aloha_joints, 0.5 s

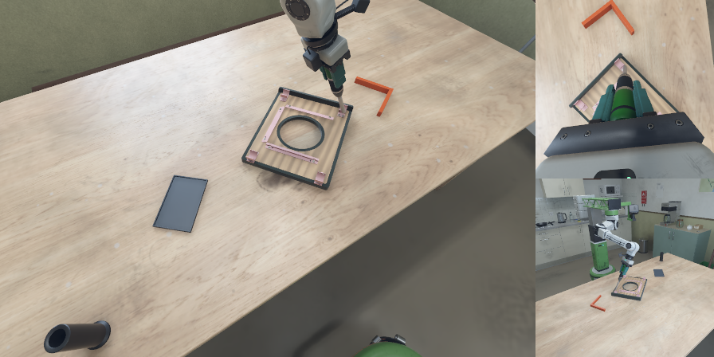R joints 53 96 -107 76 -105 89 113, 856 -247 186, -5 -48 -88, -100 -2 7, 31. Torso joints 416. Base. Head -31 59. Camera 500 160 561, 44 -27 -86, -52 -85 0
[0.917, 1.680, -1.867, 1.324, -1.835, 1.559, 1.966, 0.33, 0.416, 0.000, 0.000, 0.000, -0.546, 1.033]

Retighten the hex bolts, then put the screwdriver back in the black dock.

[1.142, 1.630, -1.691, 1.220, -1.606, 1.453, 1.627, 0.00, 0.416, 0.000, 0.000, 0.001, -0.546, 1.033]
